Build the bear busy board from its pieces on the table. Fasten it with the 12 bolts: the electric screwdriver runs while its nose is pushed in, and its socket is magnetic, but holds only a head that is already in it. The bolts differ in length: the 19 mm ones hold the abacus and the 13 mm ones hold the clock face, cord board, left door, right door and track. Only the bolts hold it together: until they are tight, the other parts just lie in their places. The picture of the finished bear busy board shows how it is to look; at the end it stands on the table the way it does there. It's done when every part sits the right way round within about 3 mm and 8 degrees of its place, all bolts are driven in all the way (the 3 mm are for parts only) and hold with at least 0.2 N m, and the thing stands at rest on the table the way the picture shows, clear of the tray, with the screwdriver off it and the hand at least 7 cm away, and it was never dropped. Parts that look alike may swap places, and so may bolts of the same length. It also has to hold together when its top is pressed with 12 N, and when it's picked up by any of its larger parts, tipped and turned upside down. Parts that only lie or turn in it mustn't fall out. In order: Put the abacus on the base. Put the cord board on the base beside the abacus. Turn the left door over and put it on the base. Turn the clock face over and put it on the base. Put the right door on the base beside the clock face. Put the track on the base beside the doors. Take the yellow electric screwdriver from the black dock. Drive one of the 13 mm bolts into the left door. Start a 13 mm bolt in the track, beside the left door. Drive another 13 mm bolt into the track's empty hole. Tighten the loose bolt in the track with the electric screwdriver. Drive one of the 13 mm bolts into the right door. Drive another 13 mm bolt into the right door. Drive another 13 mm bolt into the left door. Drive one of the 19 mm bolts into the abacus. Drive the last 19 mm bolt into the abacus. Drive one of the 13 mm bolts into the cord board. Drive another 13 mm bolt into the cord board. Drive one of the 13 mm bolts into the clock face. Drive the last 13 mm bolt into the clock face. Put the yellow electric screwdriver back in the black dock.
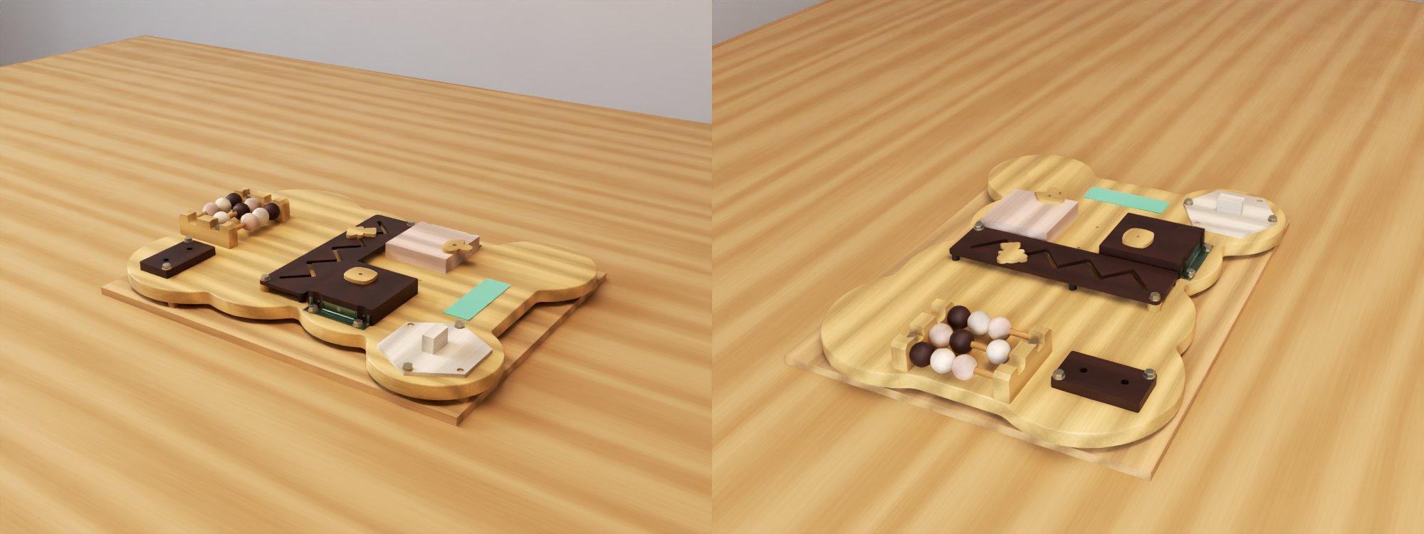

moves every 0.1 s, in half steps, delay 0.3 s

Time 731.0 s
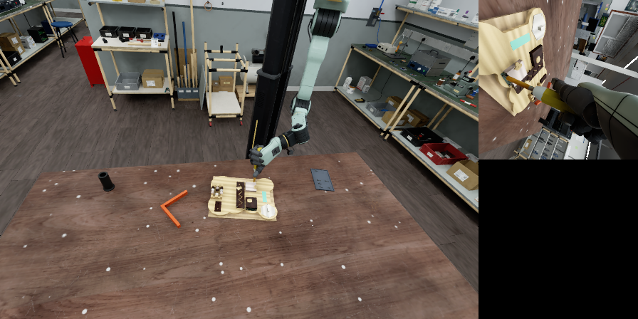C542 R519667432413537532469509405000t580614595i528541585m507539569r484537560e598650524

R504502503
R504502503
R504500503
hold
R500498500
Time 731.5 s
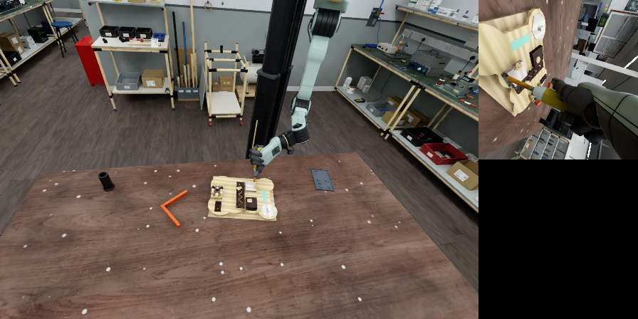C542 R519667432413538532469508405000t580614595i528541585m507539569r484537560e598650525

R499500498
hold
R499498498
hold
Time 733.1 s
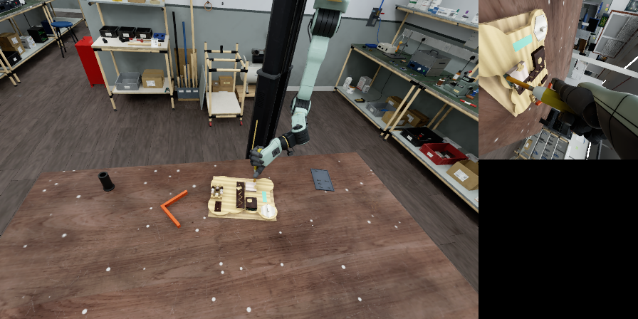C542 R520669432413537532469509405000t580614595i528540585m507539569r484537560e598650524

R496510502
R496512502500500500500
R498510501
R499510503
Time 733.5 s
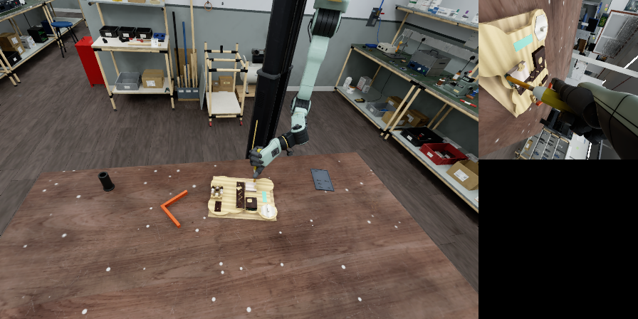C542 R519670432413538532469508405000t580614595i528540585m507539569r484537560e598650525

hold
hold
R500508500
hold
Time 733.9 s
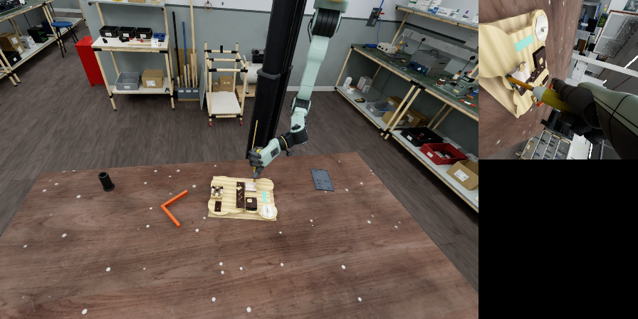C542 R519670433413539531469508405000t580614595i528540585m506538569r484537560e598650525

hold
hold
hold
hold
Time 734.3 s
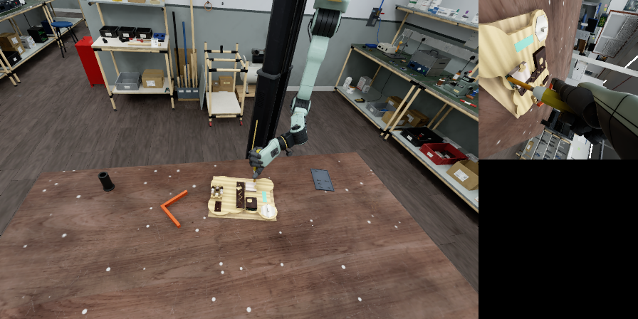C542 R519670432414539531469508405000t580614595i528540585m506538569r484537560e598650525

hold
R501508502
hold
hold
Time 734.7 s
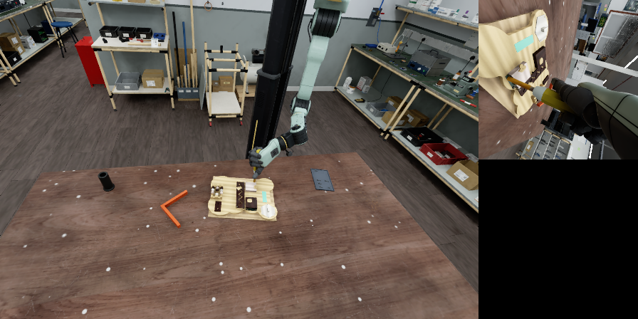C542 R519671432413539531469508405000t580614595i528540585m506538569r484537560e598650525

hold
R500508500
hold
hold
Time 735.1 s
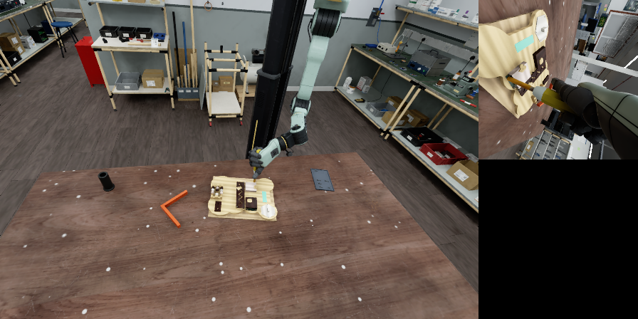C542 R519671432413539531469508405000t580614595i528540585m506538569r484537560e598650525

hold
hold
hold
R499508503
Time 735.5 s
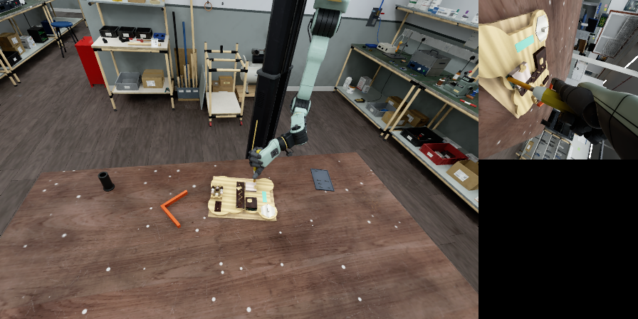C542 R519671432413539531469508405000t580614595i528540585m506538569r484537560e598650525

hold
hold
hold
hold
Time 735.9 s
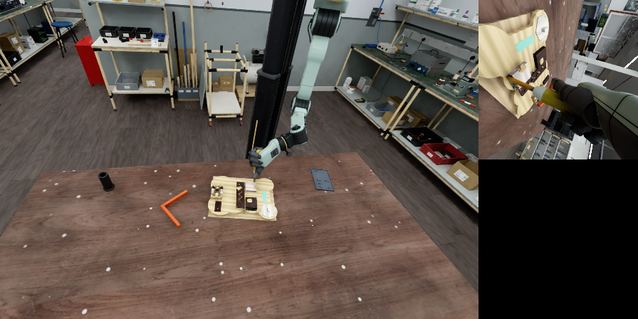C542 R519671433413539531469508405000t580614595i528540585m506538569r484537560e598650525

hold
hold
hold
R500508500
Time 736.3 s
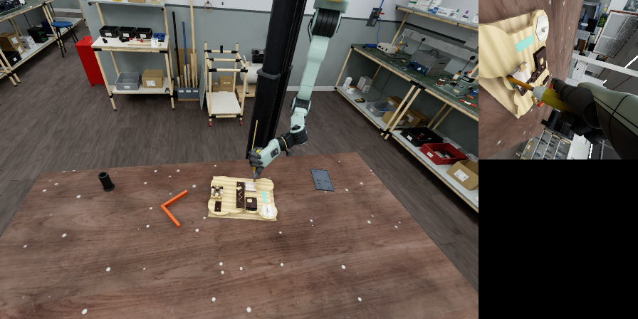C542 R519671433413539531469508405000t580614595i528540585m506538569r484537560e598650525

hold
hold
hold
hold
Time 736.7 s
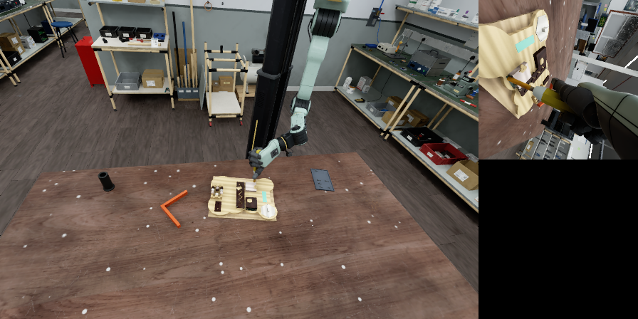C542 R519671432413539531469508405000t580614595i528540585m506538569r484537560e598650525

hold
R499508503
hold
R500508500
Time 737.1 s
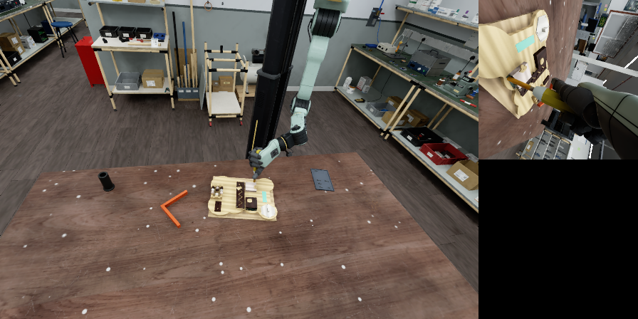C542 R519671432413539531469508405000t580614595i528540585m506538569r484537560e598650525

R500508500
hold
R499508503
hold
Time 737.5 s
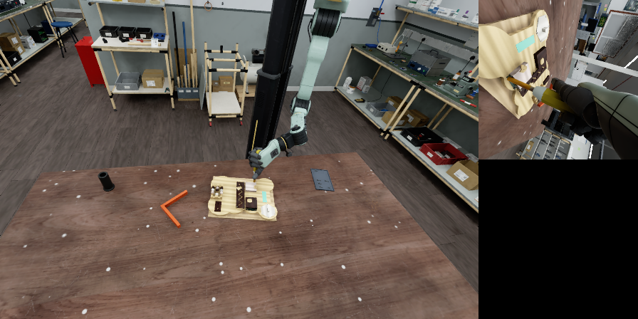C542 R519671432414539531469508405000t580614595i528540585m506538569r484537560e598650525

hold
Ri500500496
hold
hold
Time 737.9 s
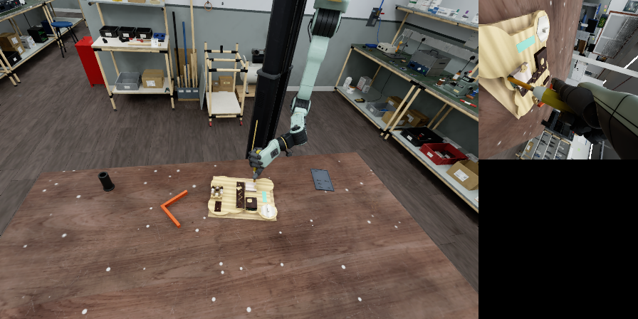C542 R519672433413539531469508405000t580614595i528540585m506538570r484537560e598650525

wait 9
R500504500502498504500
R501498497502492504500
R503496496502490504500
R503498496502490504500
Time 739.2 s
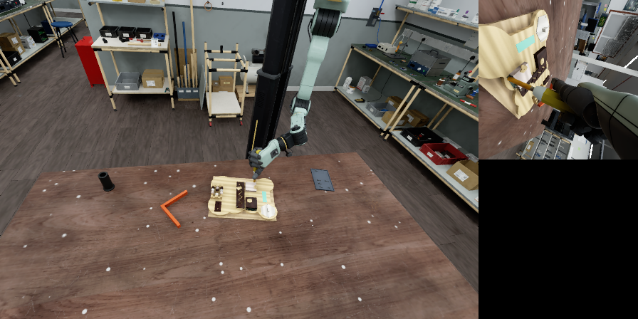C542 R519672432413539531469508405000t580614595i528540585m506538569r484537560e598650525

R503498496
R503498501500502500500
R501498502500504500500
R500496500
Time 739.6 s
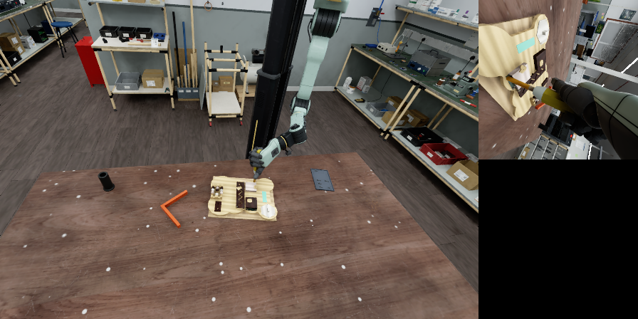C542 R519670431411538525476508403000t580614595i528540585m506538569r484537560e599651528

R502494499
R502492499
hold
R500496500
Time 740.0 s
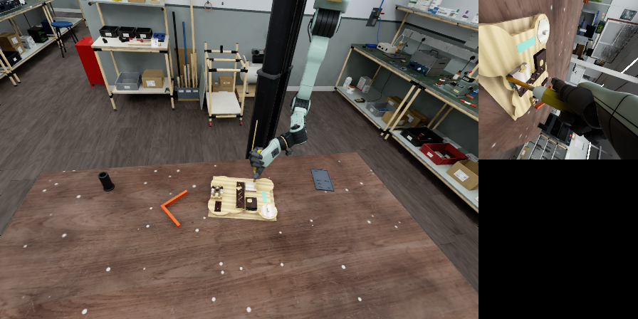C542 R519670431411537527474508404000t580614595i528540585m507538569r484537560e599650527

R500498500
hold
hold
hold
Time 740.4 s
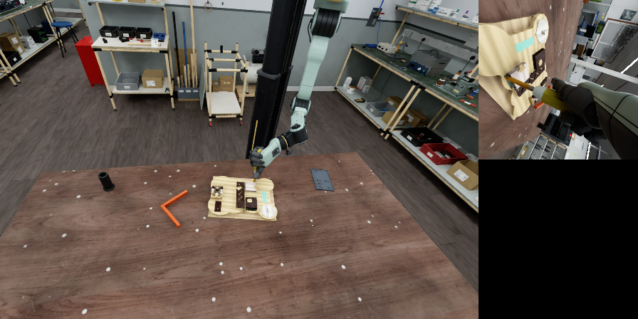C542 R519669431411537527474508404000t580614595i528540585m507538569r484537560e599650527

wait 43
R500490500
R503476501
R509466504500502496500
R522466511500502488500
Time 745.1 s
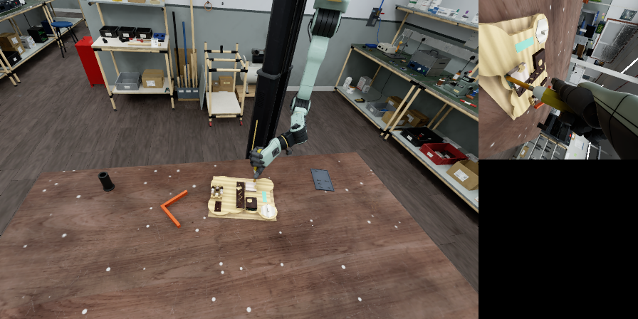C542 R519669431411537527474508404000t580614595i528540585m507538569r484537560e599650527

R537478518500504479500
R554498527500508470500
R563512532501508465500
R567516534500508463500
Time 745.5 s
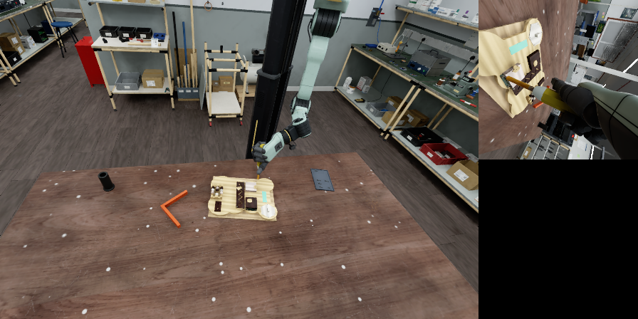C542 R524663434415544528474511404000t580614595i528540585m507538569r484537560e599650527

R565514535500510463500
R564514533502510462500
R565518531502510462500
R564524529502510462500
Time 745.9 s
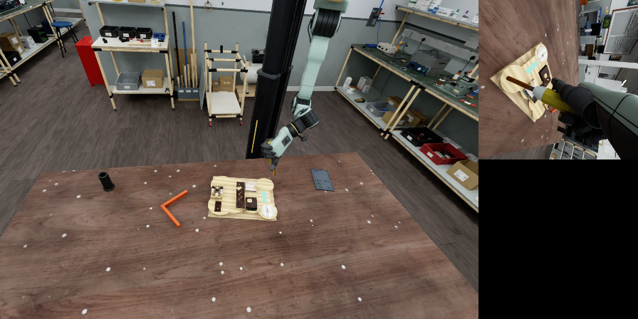C542 R539667441431564532472518406000t580614595i528540585m507538569r484537560e600651529

R564532524502510462500
R562540518502512462500
R564546513503512464500
R564550513503512464500
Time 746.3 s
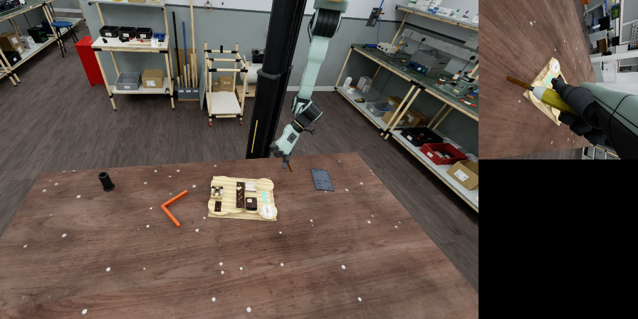C542 R554673447452580537472526408000t580614595i528540585m507538569r484537560e601651531

R565552514502512462500
R568552515502512462500
R570552516500512463500
R569554513500512463500
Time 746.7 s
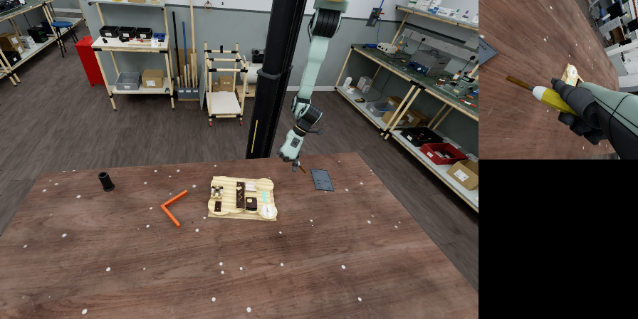C542 R570685450478588542473535410000t580614595i528540585m507538569r484537560e601651533

R560554510502512467500
R549550510502510474500
R534544508499506482500
R516536505
